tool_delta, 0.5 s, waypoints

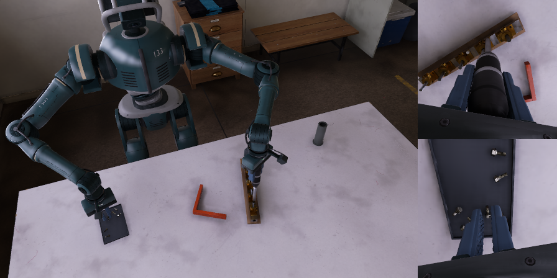R -450 1085 652, 0 100 0, -84 0 -54, 12. L 117 928 709, -2 100 2, -68 1 -73, 33. Base. Camera 1123, -4 72 69, 100 5 0

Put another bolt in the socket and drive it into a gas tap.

R500500500500500500501 L500500505499500500467 B500500500
